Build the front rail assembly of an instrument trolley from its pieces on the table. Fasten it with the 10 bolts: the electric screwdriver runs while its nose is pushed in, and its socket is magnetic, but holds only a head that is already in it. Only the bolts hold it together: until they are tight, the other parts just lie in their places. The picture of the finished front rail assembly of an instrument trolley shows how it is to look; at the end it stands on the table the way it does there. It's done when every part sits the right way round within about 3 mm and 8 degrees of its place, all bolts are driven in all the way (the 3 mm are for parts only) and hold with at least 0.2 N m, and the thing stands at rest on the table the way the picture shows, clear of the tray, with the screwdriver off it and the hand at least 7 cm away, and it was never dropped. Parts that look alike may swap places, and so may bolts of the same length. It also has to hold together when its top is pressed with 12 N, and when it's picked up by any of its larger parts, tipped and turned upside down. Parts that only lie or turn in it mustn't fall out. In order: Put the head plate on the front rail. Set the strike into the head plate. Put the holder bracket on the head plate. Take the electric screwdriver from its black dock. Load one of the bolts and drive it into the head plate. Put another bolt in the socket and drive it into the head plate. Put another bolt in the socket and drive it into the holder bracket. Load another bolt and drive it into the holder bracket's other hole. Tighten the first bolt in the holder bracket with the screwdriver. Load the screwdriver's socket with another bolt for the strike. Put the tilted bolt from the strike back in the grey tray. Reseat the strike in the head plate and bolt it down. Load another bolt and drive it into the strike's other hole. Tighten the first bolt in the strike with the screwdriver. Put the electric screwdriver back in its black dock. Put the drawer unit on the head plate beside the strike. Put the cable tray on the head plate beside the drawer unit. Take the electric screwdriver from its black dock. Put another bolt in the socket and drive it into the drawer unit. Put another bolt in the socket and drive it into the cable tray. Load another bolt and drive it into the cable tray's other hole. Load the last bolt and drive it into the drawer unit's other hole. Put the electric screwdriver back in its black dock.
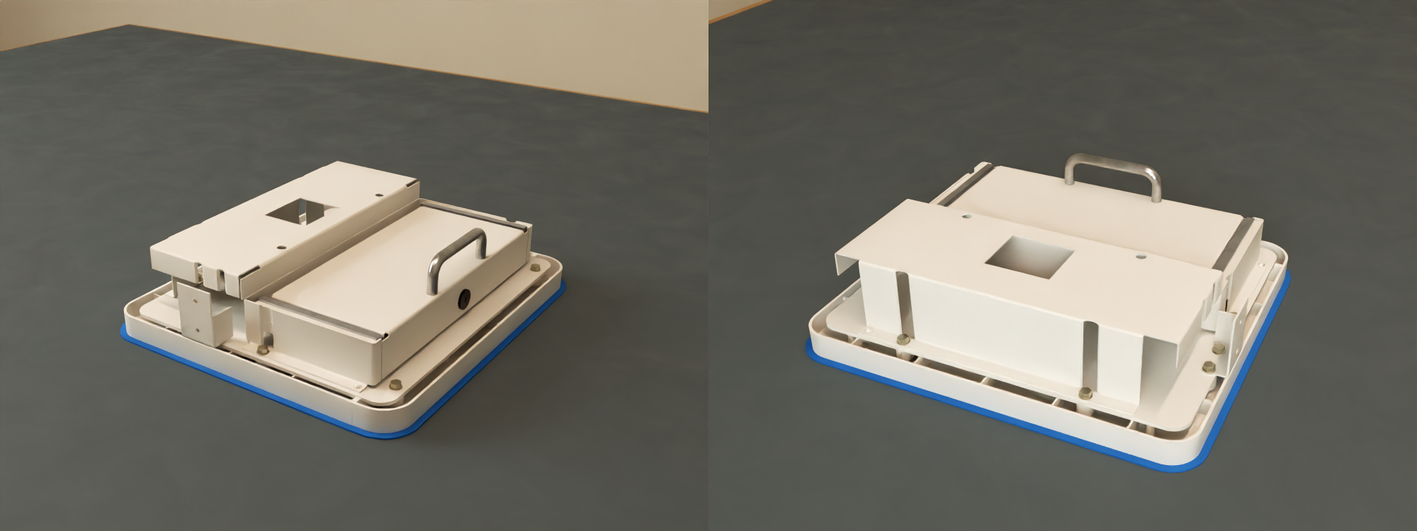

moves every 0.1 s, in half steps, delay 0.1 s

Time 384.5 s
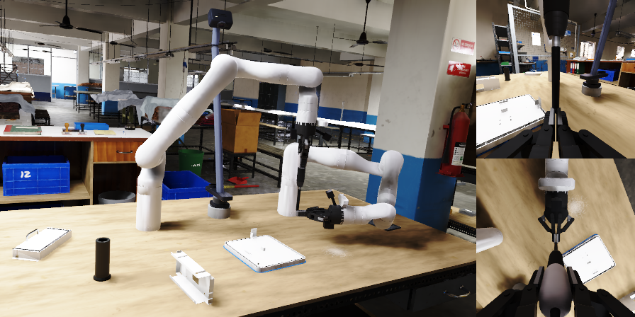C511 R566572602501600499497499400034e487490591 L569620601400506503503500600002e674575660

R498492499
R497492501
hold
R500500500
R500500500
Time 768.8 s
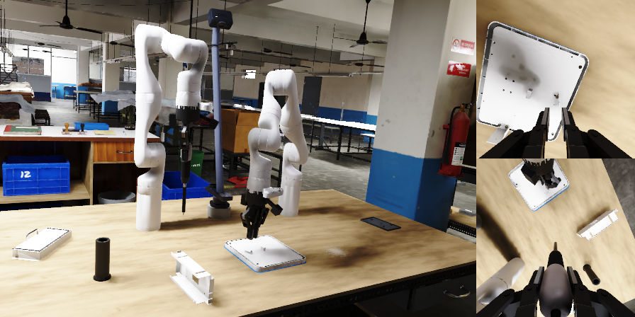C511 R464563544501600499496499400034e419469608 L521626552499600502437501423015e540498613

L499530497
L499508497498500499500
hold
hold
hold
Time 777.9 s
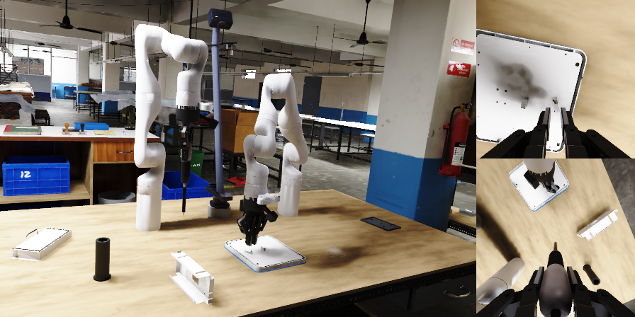C511 R464563544501600499496499400034e419469608 L521631553501600502422502437016e538501610

L503502504500546500500
L505502503500546500500
L505502503499546502500
L505502503500544500500
L503502504500544500503
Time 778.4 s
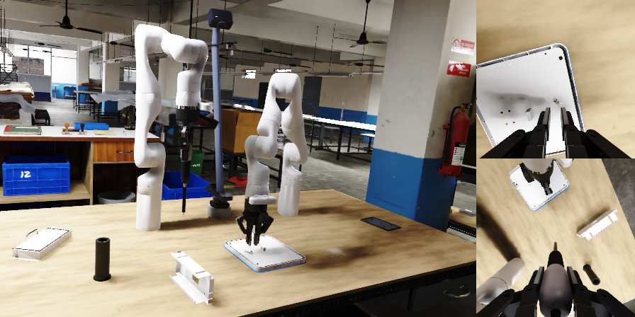C511 R464563544501600499496499400034e419469608 L523632553501600501403502476016e544501609

L501502503500546500500
L505502503500546500500
L503502504499546502500
L505504504500544500503
L505502504500544500495
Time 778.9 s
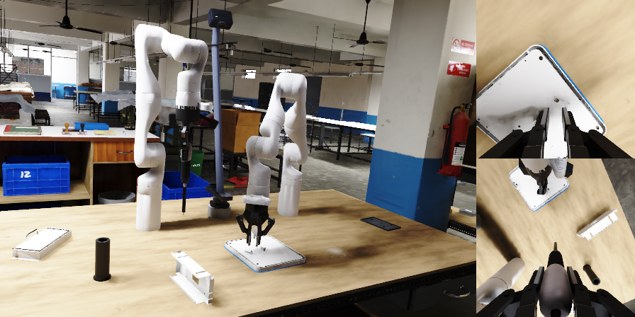C511 R464563544501600499496499400034e419469608 L524632554502600500402501519019e549500607

L505502504500544500500
L505502503500542500500
L502502501500538500500
L501502503500524500500
hold
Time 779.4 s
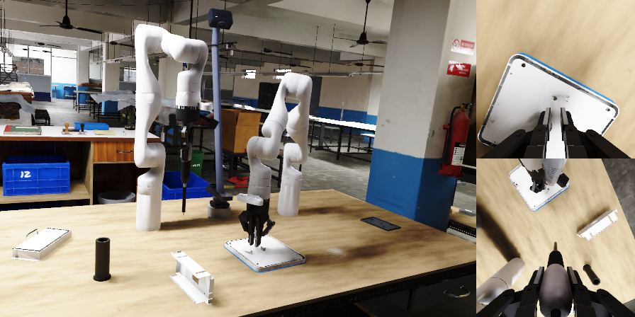C511 R464563544501600499496499400034e419469608 L525633555502600500416502554015e554501606

hold
hold
hold
hold
hold
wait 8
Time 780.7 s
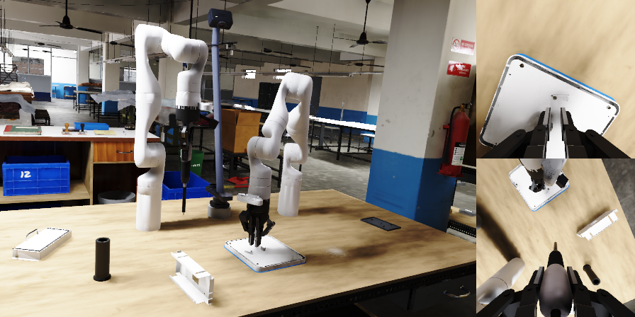C511 R464563544501600499496499400034e419469608 L525633555502600499416502555015e554500606

hold
hold
hold
hold
hold
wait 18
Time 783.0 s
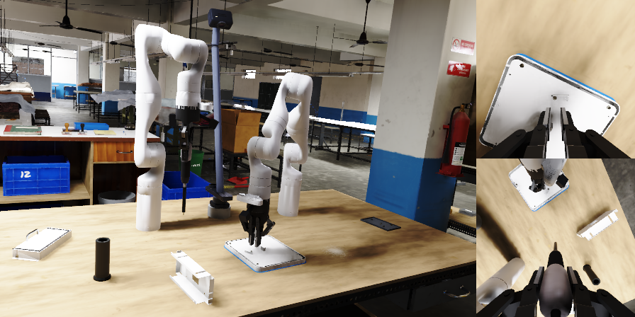C511 R464563544501600499496499400034e419469608 L525633555502600499416502555015e554500606

hold
hold
hold
hold
hold
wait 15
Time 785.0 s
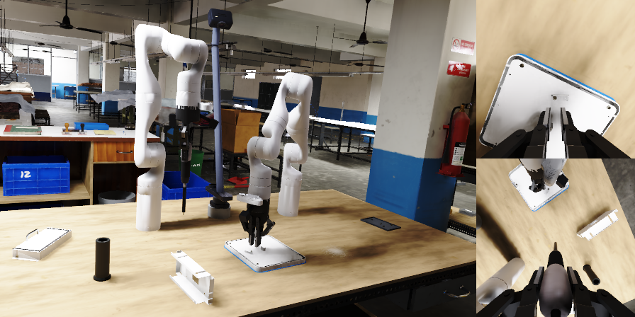C511 R464563544501600499496499400034e419469608 L525633555502600499416502555015e554500606

hold
hold
hold
hold
hold
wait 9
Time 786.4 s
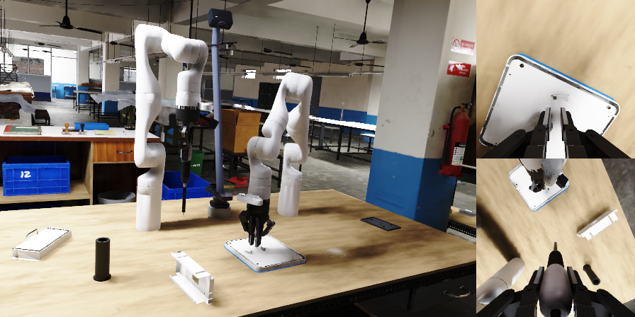C511 R464563544501600499496499400034e419469608 L525633555502600499416502555015e554500606

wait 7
L499502497
L500508496
L498514495
L498516495
L498514495
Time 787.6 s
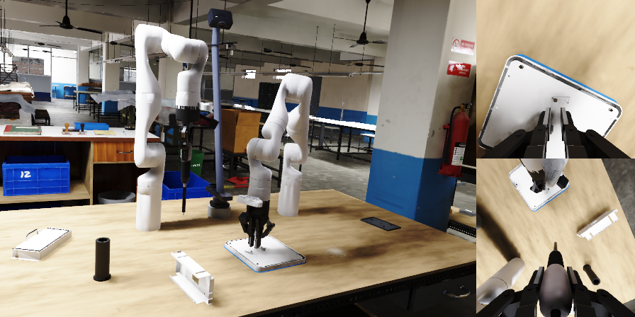C511 R464563544501600499496499400034e419469608 L525634554502600500416502555015e554502605

L499514497501500498500
L501512498
L500508500
hold
hold
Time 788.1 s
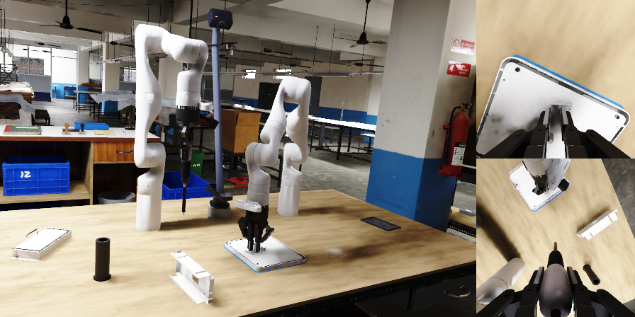C511 R464563544501600499496499400034e419469608 L525637553502600500416502555015e553504603

L498500499
L497500496
L498500495
hold
hold
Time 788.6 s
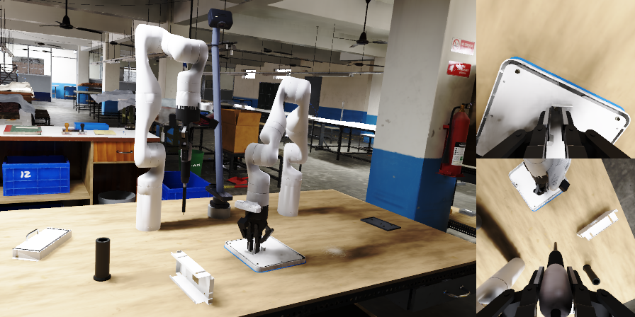C511 R464563544501600499496499400034e419469608 L524638553502600500416502555015e552504603

hold
hold
hold
hold
hold
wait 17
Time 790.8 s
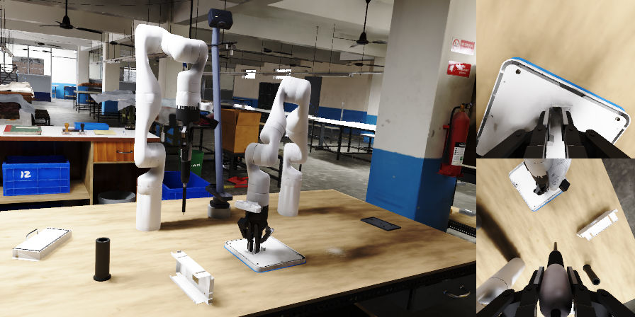C511 R464563544501600499496499400034e419469608 L524638553502600500416502555015e552504602

hold
hold
hold
hold
hold
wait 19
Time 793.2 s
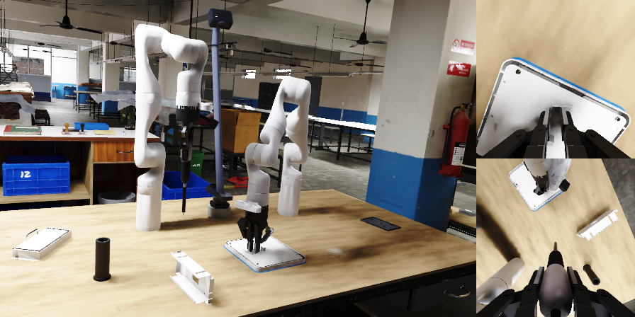C511 R464563544501600499496499400034e419469608 L524638553502600500416502555015e552504602

hold
hold
hold
hold
hold
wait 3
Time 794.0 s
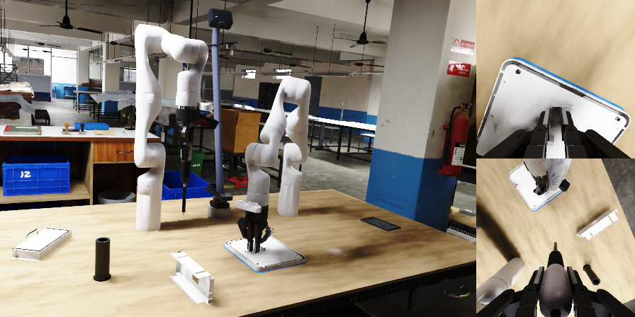C511 R464563544501600499496499400034e419469608 L524638553502600500416502555015e552504602

hold
hold
hold
hold
hold
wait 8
